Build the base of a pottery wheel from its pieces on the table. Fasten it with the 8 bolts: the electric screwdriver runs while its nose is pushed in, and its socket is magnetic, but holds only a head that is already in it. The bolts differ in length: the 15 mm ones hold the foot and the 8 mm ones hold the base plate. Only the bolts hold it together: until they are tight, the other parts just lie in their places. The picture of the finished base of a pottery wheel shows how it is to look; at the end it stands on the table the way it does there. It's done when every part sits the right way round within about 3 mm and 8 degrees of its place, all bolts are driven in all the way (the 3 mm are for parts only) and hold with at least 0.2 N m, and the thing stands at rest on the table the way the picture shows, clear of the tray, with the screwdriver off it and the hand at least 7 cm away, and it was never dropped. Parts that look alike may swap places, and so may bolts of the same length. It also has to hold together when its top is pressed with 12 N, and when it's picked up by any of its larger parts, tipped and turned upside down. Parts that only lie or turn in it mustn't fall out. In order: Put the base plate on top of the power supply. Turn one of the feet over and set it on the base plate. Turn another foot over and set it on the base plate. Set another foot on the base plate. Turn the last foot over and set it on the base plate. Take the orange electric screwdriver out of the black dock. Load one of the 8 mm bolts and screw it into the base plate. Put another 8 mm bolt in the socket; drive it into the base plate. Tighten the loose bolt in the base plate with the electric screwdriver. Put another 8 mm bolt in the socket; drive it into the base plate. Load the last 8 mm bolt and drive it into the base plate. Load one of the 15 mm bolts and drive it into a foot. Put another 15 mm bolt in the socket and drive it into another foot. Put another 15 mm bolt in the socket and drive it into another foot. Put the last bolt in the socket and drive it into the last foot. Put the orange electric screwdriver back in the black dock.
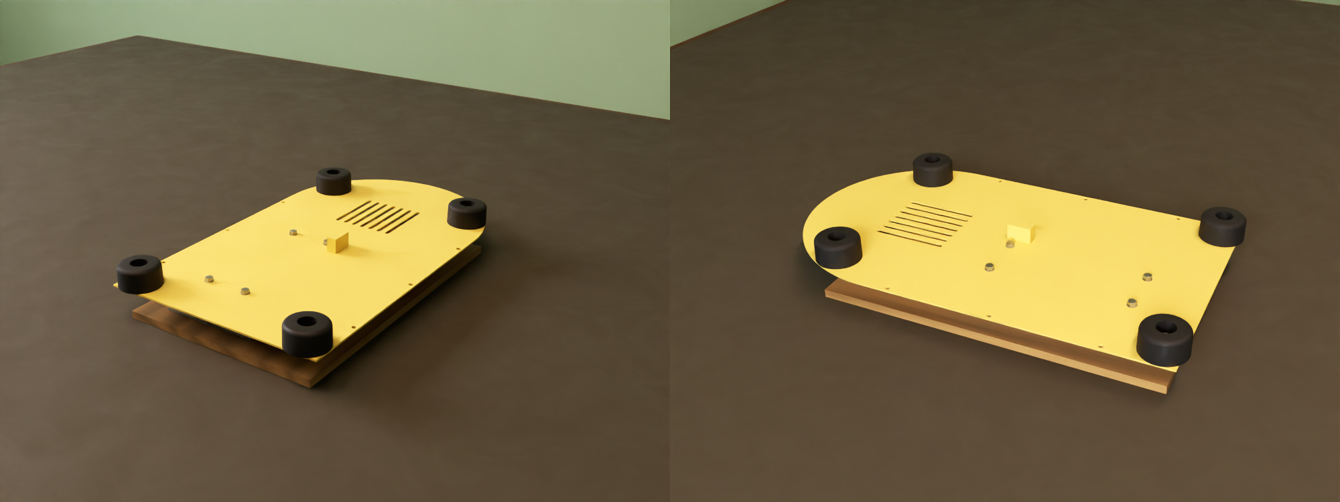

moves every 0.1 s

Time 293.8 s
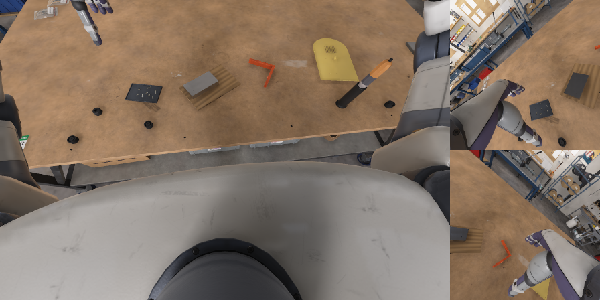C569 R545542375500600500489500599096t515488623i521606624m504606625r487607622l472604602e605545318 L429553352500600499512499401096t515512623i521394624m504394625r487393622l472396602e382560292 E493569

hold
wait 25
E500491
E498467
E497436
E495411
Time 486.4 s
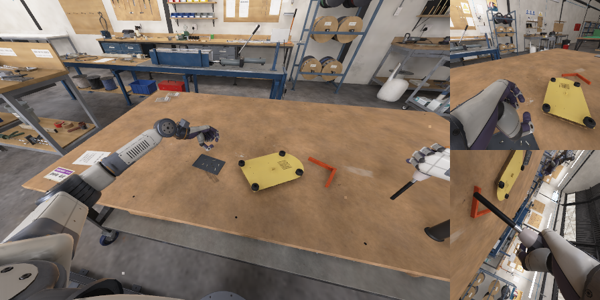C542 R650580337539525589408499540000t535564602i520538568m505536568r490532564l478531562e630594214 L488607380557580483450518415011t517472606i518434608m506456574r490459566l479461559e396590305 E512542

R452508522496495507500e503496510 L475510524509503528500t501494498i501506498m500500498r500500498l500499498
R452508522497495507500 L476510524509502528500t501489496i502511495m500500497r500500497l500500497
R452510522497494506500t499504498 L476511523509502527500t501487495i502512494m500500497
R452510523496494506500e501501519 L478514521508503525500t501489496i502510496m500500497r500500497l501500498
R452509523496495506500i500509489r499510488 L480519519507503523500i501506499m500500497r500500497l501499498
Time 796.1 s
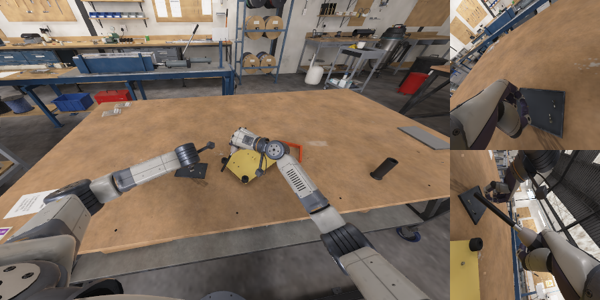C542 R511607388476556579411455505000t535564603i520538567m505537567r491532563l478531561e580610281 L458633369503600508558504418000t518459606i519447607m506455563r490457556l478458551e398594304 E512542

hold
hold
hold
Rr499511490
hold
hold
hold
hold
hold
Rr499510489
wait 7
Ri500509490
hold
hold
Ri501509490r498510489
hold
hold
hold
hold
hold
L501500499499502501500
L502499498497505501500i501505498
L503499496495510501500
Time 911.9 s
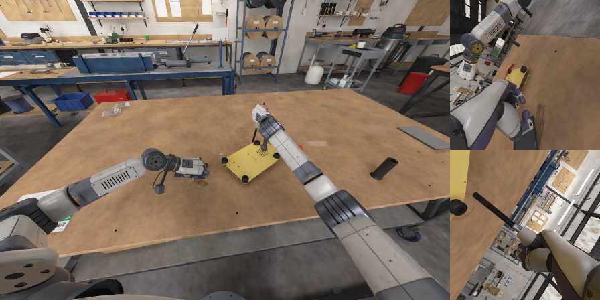C542 R550589418561518577421502561000t535564603i520538567m506537567r491533563l478531561e575593295 L474631355517594529403521490006t517468607i518438608m506457574r490460566l479461559e380589286 E512542

R480498455495504514500 L496502525488473499500
R483499460495504513500 L496502525488473498500
R487499470496503511500m499509491 L496502526488472498500
R491499480498502507500r499510489 L496502525488473498500t500501500i499499500
R495499490499502504500 L495502526488473498500
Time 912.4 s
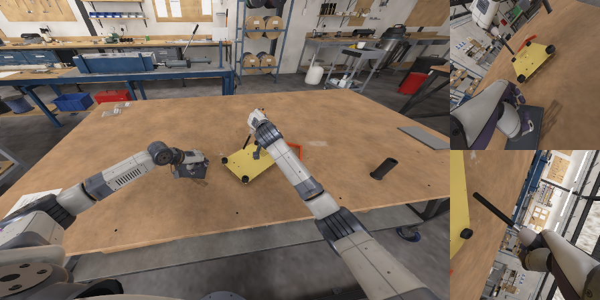C542 R544589402560532574424492565000t535564603i520538568m505537567r491533563l478531561e576603289 L471633367510598514419516444008t517470607i518436608m506457574r490460566l479461559e386593291 E512542

R498499496499501502500 L495502526488473499500t500501500
L495501524489475499500
R500500500i501509490 L496501520491478499500
Rm500509491 L497501515493483499500
L498501510495489500500
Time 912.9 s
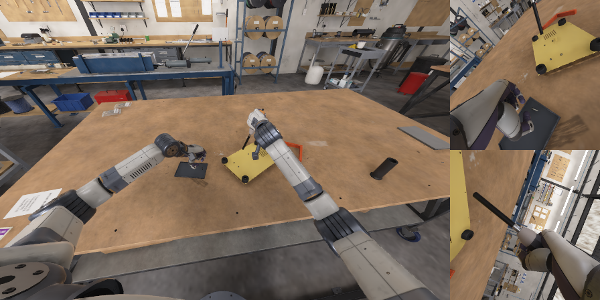C542 R543589402560533573425492565000t535564603i520538567m505537567r491533563l478531561e576604288 L469633376509600502444506417009t517470607i517436608m506457574r490460566l479461559e394597297 E512542

L499500505498494500500
Rr498510489
hold
L500500500500500500500
hold
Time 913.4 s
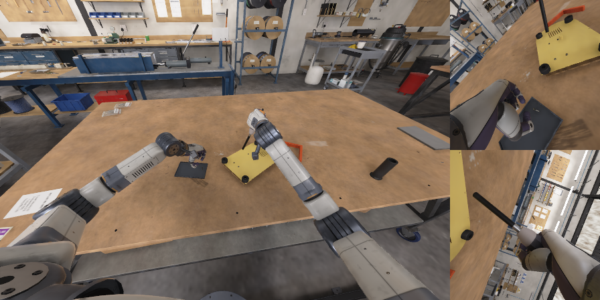C542 R543589402560533573425492565000t535564603i520538567m506537567r491532563l478531561e576603289 L469634378509600500449505414009t517470607i517436608m506457574r490460566l479461559e395597298 E512542

L500500500
hold
hold
hold
Rr499511490
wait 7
L501504499
L504512497
L506519496500499500500
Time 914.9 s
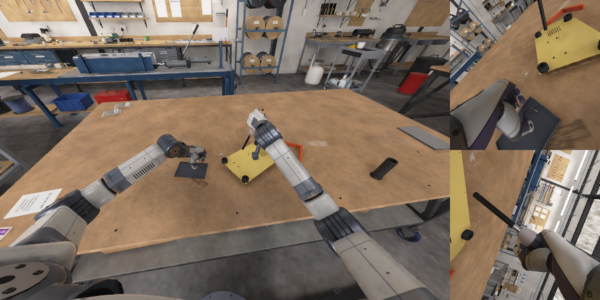C542 R543589402560533573425492565000t535564603i520538568m506537567r491533563l478531561e576603289 L470637377509600500449504414009t517470607i517436608m506457574r490460566l479461559e395598297 E512542

L505523497
Rl500508487 L503520498
Rr498510489 L501513499
L500506499
hold
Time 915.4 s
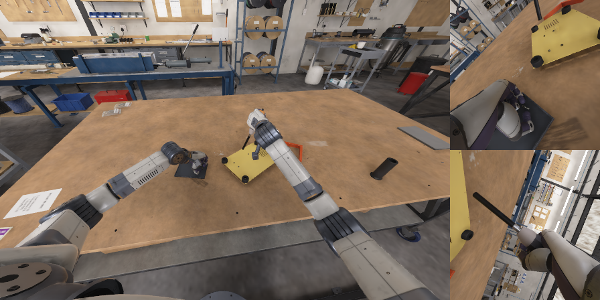C542 R543589402560533573425492565000t535564603i520538568m506537568r491533563l478531561e576603288 L471643376509600500449504414009t517470607i517436608m506457574r490460566l479461559e397601296 E512542

hold
Li500499499
hold
Lt500501500
L500501500
hold
L500502500
Lt500498500i500503500
Li500502500
Lt500497499i500503499m500500497r500500497l500500498
Lt500497499
Rr499510489 L500502500i500502499m500500497r500500497l500500497
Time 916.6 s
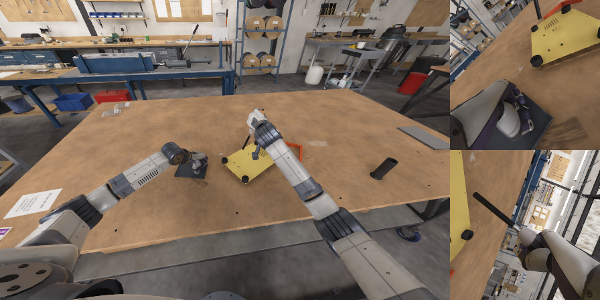C542 R543589402560533573425492565000t535564603i520538568m506537568r490533563l478531561e576604288 L471644376509600500449504414005t517468605i518438607m506457571r490460563l479461557e397602296 E512542

Lt500498500m500500497r500500497l501500498
Li500501500m500500497l501499498
Lt500499501i500501500m500500497r500499498l500499498
Rm499509490 Lt500499501i500502500m500499498r500499498
L501502500t500499501m500499498l500499499
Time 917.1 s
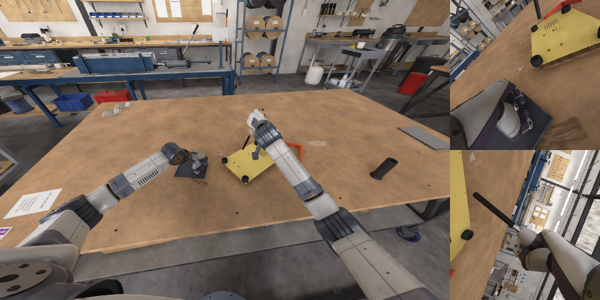C542 R543589402560533573425492565000t535564603i520538568m505537567r491533563l478531561e576604289 L471644376509600500449504414003t517466605i518440607m506456567r490459560l479460554e397602296 E512542

Lr500499499
L500502500t500498500i500501500
Li500501500
hold
Rl499508486 Li500501500r500500499
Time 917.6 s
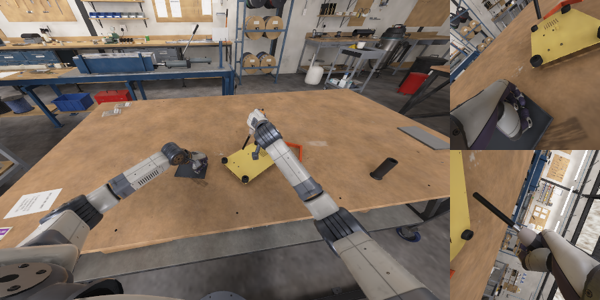C542 R543589402560533573425492565000t535564603i520538568m505537567r491533563l478531561e576604289 L471644376509600500449505414000t517464604i518441607m506456566r490458560l479459554e397602296 E512542

Lt500499501i500501500
L500502500
Rl500508486 Li500501500
Lt500499500i500501500
hold
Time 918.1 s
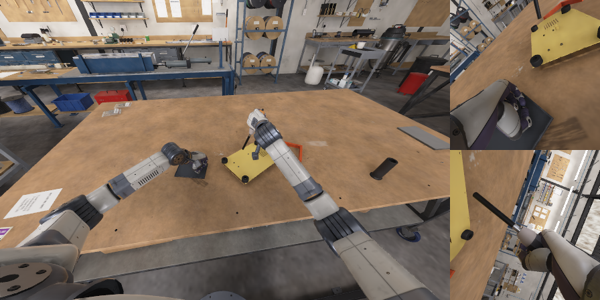C542 R543589402560533573425492565000t535564603i520538568m505537567r491533563l478531561e576604289 L471644376509600500449505414000t517463604i519442607m506456566r490458559l479459554e397602296 E512542

Li500501500
Rm500509491 Li500501500
Lt500499501
Li500501500
Rr499511490
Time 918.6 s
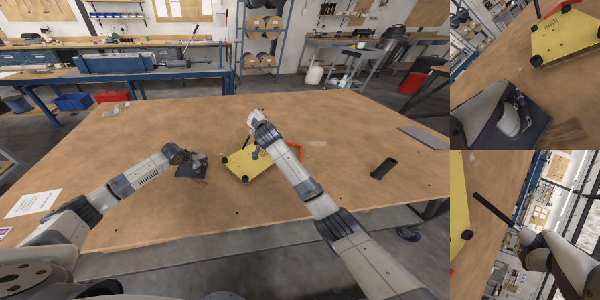C542 R543589402560533573425492565000t535564603i520538568m505537567r491533563l478531561e576604289 L471644376509600500449505414000t517462604i519443606m506456566r490458559l479459554e397602296 E512542

Li500501500
Rl501508486 Li500501500
Lt500499500
Li500501500
L500501500
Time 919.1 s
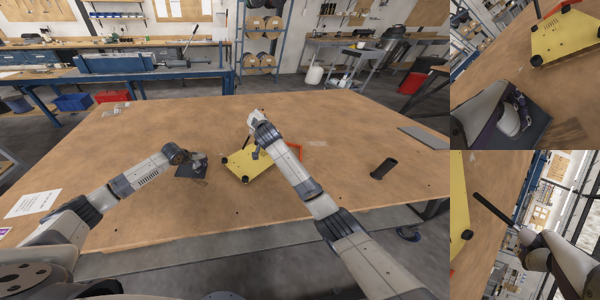C542 R543589402560533573425492565000t535564603i520538568m505537567r491533564l478531561e576604289 L471644376509600500449505414000t517461604i519444606m506456566r490458559l479459554e397602296 E512542

Li500501500
hold
Rl500508486
Li500501500
Rr498510489
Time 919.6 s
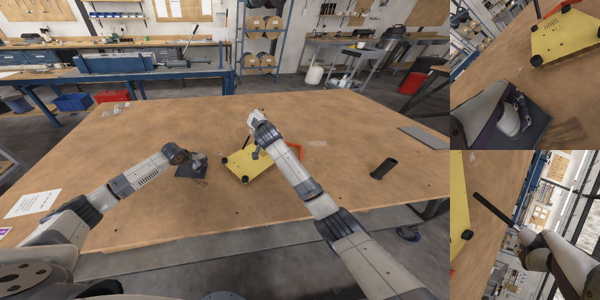C542 R543589402560533573425492565000t535564603i520538568m505537567r491533564l478531561e576604289 L471644376509600500449505414000t517460604i519445606m506456566r490458559l479459554e397602296 E512542

Le510517493
L500500500t501497499i501503499m500500499l500500499
L500498499m500499498r500499498l500500498
L499494500t501498500i500501500
L499490501t500498500i500502500
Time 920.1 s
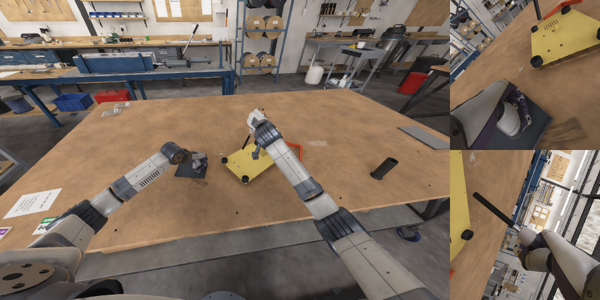C542 R543589402560533573425492565000t535564603i520538568m505537567r491533563l478531561e576603289 L471643376509600500449504414000t518459605i519446606m506455564r490458557l478459552e399605294 E512542

L498485501t500497499i500503499m500500499
L496481502l500499499
L495480503t500496498i500504498m500500499r499499499
L495482503i501504498
L497488502m500500499
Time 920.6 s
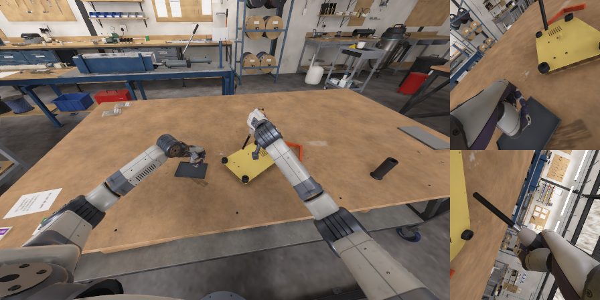C542 R543589402560533573425492565000t535564603i520538568m505537567r491533563l478531561e576603289 L469634377509600500449505414000t518459605i519446607m506455563r490457556l478458551e398602296 E512542

L498494500
hold
hold
Rr499510489
hold
hold
L500500500
hold
hold
hold
hold
hold
Rm500509490
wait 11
Rm499509491
hold
Rr499511490
hold
hold
hold
Rl499508486
hold
hold
R498500498499499501500l500508486 L500500498501502500500
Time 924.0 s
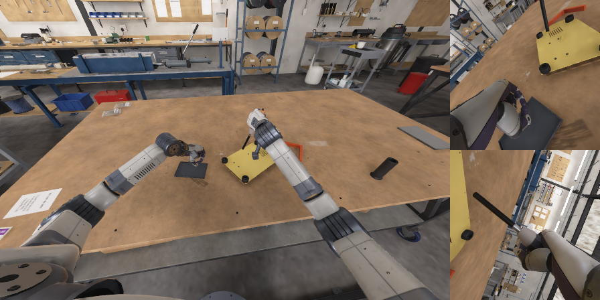C542 R543589402560533573425492565000t535564603i520538568m505537567r491533564l478531561e576603289 L469634377509600500449505414000t518459605i519446607m506455563r489457556l478458551e398602296 E512542

R495503496499496503500 L501500496502504500500
R490506492498493505500r498510489 L502500491504509500500
R486509490497491507500 L503500485507515501500
R482510488497488508500 L504499479509521501500
R479513486497487509500 L504499475511525502500
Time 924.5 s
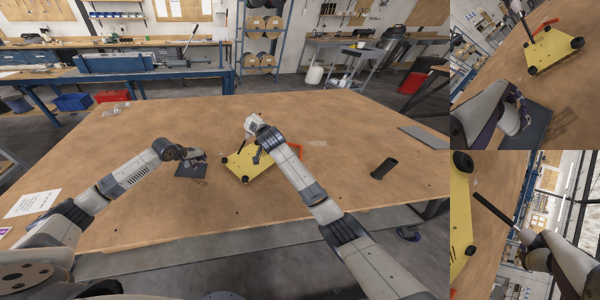C542 R537594397545540580417486554000t535564603i520538568m505537567r490533563l478531561e579606286 L470634371509599509430512430000t518459605i519446607m506455563r489457556l478458551e393601292 E512542

R477514484497486510500 L505499473512527502500
R475515483496485511500m500509490 L505500473513528502500
R475514483496485511500 L505500473512528501500
R474514483496485511500l501508486 L505501473512528501500
R474514484496485510500 L504500474513529501500
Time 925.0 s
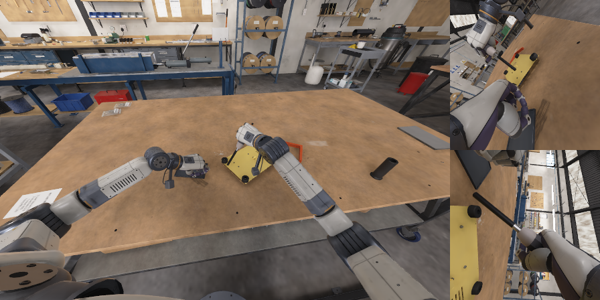C542 R523602389516551585409473533000t535564603i520538568m505537567r490533563l478531561e584609281 L473633358514596526406521474000t518459605i519446607m506455563r489457556l478458551e384596286 E512542

R474514484496485510500 L504500474513529502500
R474514484496486509500 L504500474512528502500
R474513484497487509500 L505501473512528502500
R474513484497488509500 L504501474512528502500
R475513483497489508500 L504501474513529502500
